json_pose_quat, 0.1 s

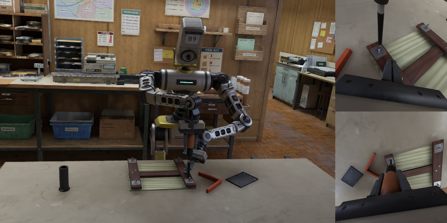R 571 -56 971, 0 3 -100, 0 -100 -3, 34. L 504 -46 811, 55 -50 -67, -67 -74 0, 2. Base. Camera 1874 -374 1515, -95 15 -28, 14 99 6
{"right": {"position": [0.571, -0.056, 0.971], "rotation": [0.013, -1.000, 0.001, 0.000], "gripper": 0.034}, "left": {"position": [0.504, -0.046, 0.811], "rotation": [0.146, 0.852, -0.330, 0.379], "gripper": 0.002}, "base": [0.000, 0.000, 0.000]}

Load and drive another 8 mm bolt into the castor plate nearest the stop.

{"right": {"position": [0.538, -0.054, 0.984], "rotation": [0.059, -0.998, 0.001, 0.001], "gripper": 0.025}, "left": {"position": [0.495, -0.037, 0.827], "rotation": [0.156, 0.842, -0.357, 0.372], "gripper": 0.000}}
